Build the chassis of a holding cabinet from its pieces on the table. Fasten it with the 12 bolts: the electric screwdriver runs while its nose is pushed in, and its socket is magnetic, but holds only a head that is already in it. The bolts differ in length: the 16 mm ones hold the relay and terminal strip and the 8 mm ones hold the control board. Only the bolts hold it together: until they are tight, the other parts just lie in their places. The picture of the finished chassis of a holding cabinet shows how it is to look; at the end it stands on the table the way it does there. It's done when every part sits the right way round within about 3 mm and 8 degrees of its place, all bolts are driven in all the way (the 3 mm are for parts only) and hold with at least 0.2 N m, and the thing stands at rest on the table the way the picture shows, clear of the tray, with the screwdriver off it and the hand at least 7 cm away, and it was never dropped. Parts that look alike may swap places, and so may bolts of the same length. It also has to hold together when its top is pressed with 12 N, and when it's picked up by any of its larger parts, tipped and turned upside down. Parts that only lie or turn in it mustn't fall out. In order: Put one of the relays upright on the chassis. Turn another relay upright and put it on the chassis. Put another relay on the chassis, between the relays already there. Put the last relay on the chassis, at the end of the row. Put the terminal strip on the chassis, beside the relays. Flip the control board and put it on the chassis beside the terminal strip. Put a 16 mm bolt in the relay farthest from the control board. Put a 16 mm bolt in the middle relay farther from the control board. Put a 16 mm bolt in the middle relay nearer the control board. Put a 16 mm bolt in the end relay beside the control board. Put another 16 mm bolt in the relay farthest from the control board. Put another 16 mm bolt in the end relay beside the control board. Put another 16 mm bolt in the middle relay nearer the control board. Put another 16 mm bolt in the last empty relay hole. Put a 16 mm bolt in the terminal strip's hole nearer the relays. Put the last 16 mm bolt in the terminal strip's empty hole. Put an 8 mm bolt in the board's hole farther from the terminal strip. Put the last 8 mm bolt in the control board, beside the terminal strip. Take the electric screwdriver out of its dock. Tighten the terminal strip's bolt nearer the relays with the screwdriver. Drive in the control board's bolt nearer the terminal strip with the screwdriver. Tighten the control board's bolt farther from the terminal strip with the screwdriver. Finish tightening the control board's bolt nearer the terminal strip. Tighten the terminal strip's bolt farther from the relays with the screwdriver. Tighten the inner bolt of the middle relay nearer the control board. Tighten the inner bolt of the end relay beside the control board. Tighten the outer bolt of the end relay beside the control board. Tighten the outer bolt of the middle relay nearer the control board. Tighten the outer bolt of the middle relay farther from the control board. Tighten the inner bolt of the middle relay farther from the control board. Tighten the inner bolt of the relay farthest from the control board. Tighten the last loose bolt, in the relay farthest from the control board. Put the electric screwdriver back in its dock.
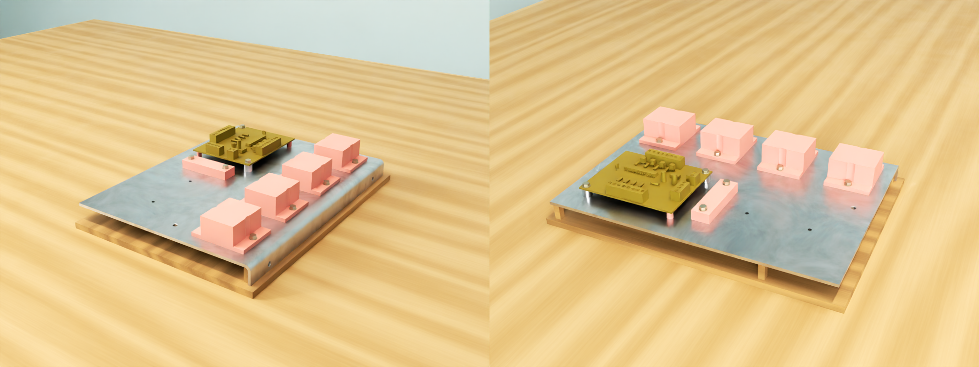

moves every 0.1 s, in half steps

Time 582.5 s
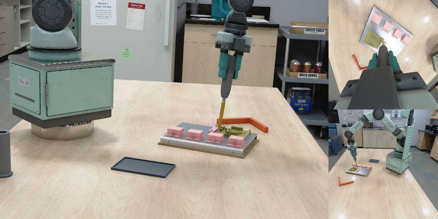C514 R554573658489599493406487467031e492470667

R504512504
R500506500
R498504499
R501502498
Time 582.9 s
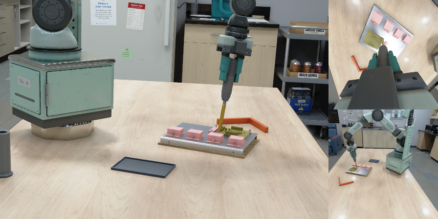C514 R554575659488599493407487467031e494471667

R500502500
hold
hold
R500502500499500502500
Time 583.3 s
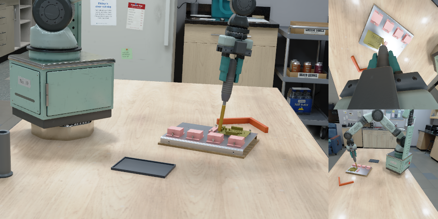C514 R554575659488599493407486467031e494471667

R502502501
R502502501496500503500
R502502501
R497500496501500498500
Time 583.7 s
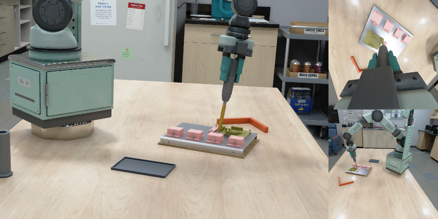C514 R555576659487599491407485467031e494473668

R491500491503500495500
R486500488506500492500
R481500484510500489500
R481500484508500488500
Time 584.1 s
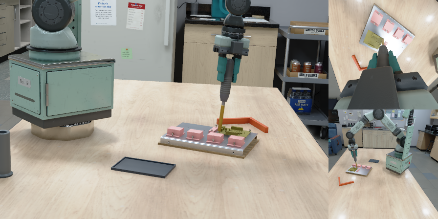C514 R552575657494600497406493467031e491467664

R482500487507500490500
hold
hold
hold
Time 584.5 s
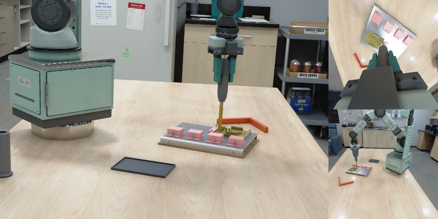C514 R550575655499600501406500467031e488464661

hold
hold
hold
hold
R502502501497500505500
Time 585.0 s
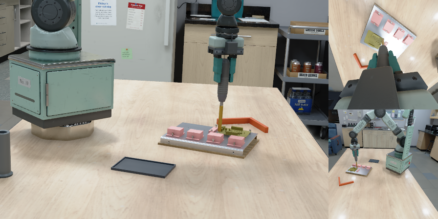C514 R550575655499600501406500467031e488464661

R513502504496500512500
R520502505496500516500
R522502505496500518500
R519502503497500514500
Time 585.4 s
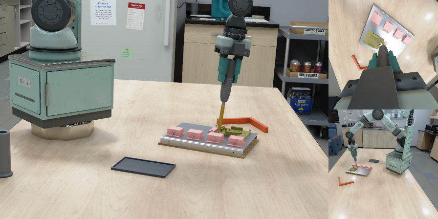C514 R553576656489599498406489467031e493471663

R513500502498500508500
hold
R494498499500500496500
R486496497501500489500
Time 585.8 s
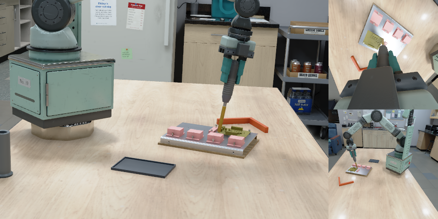C514 R554576656487599498407487467031e494472663

R482496496502500487500
R479496496502500487500
R478498495503500486500
R484498496502498487500
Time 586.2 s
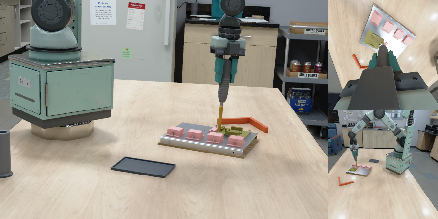C514 R550575656498600500406498467031e488465662

R492498498
hold
hold
hold
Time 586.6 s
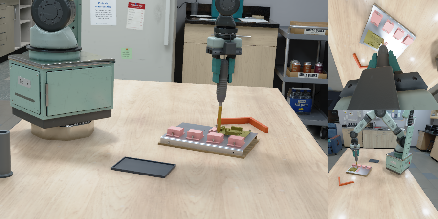C514 R549575655500600500406500466031e487464661

hold
hold
R500500500
R500506500
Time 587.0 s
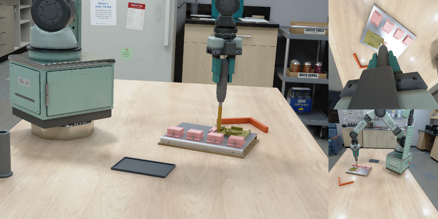C514 R549575655500600500406500466031e487464661

R500510500
hold
hold
hold
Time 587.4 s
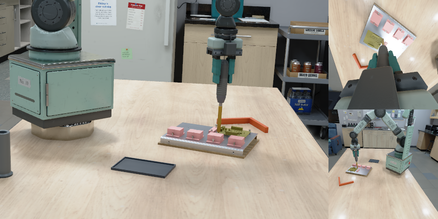C514 R549576655500600500406500466031e488464661

hold
hold
hold
hold
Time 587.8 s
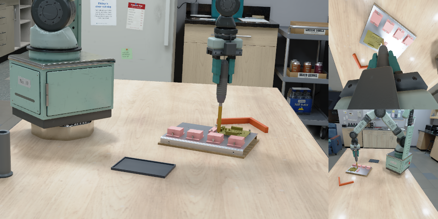C514 R549576655500600500406500466031e488464661

hold
hold
hold
hold
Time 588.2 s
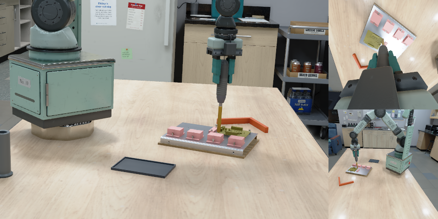C514 R549576655500600500406500466031e488464661

hold
hold
hold
hold
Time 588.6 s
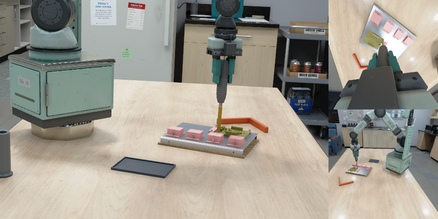C514 R549576655500600500406500466031e488464661

R498508499
hold
hold
hold
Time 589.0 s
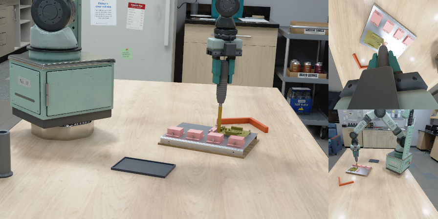C514 R549576655500600500406500466031e488464661

hold
hold
hold
hold
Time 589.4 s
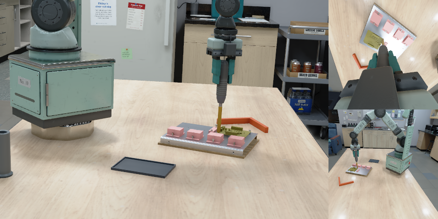C514 R549576655500600500406500466031e488464661

hold
hold
hold
hold
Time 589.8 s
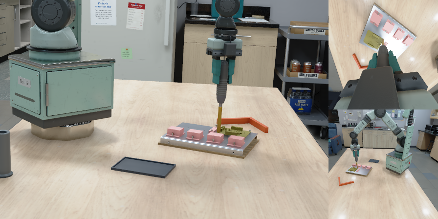C514 R549576655500600500406500466031e488464661

hold
R500484500
R500456500
R500456500
